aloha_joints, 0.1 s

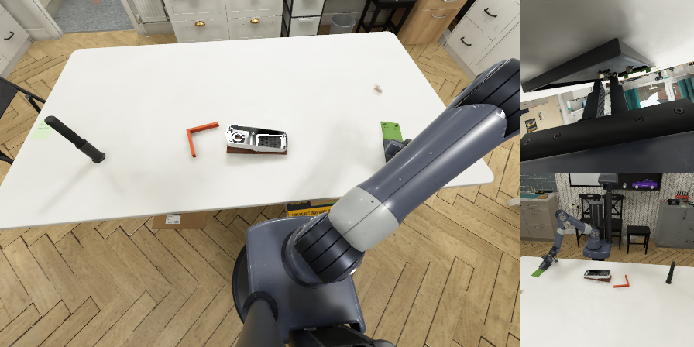R joints 58 57 100 149 41 13, 430 -447 20, 72 -51 -48, 58 82 0, 11. Torso joints 430. Base. Camera 4 146 676, 47 -4 -88, -10 -100 0
[1.004, 0.998, 1.739, 2.604, 0.720, 0.226, 0.10, 0.430, 0.000, 0.000, 0.000]

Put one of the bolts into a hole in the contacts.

[1.001, 1.002, 1.737, 2.601, 0.717, 0.236, 0.07, 0.430, 0.000, 0.000, 0.000]
